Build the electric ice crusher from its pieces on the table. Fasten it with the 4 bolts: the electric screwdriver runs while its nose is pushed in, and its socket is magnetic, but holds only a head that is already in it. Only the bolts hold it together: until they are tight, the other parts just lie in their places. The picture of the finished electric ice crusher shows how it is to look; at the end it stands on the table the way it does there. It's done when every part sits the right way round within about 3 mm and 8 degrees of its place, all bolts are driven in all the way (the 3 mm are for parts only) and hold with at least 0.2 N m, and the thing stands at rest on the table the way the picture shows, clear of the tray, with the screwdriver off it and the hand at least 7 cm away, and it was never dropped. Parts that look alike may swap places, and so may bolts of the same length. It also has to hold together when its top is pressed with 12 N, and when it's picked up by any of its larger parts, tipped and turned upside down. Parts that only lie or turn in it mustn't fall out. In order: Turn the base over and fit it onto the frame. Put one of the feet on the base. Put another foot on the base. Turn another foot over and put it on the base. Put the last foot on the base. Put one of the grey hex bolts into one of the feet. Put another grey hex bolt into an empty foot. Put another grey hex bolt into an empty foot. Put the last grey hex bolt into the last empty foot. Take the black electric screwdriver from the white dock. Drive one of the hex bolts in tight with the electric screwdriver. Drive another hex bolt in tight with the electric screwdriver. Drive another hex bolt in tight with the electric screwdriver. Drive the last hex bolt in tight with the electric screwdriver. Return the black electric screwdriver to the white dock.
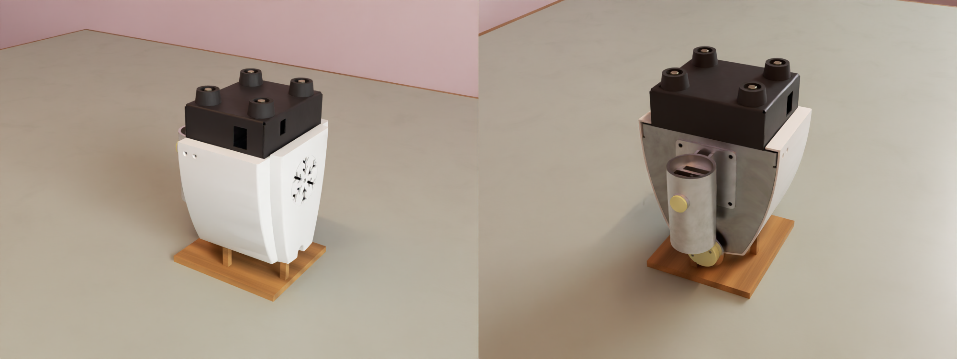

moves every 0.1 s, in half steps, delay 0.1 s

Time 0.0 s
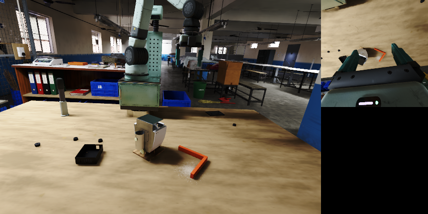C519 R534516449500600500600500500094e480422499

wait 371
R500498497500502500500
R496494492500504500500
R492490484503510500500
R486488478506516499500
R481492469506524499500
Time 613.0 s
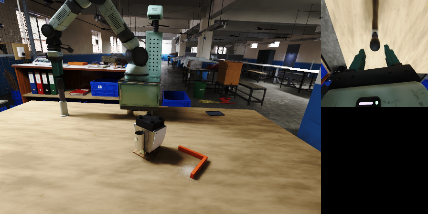C519 R350541492501600500523500403055e416435491

hold
hold
hold
hold
hold
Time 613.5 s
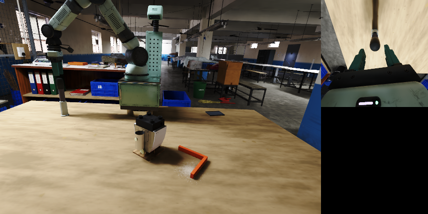C519 R350541492501600500523500403055e416435491

done
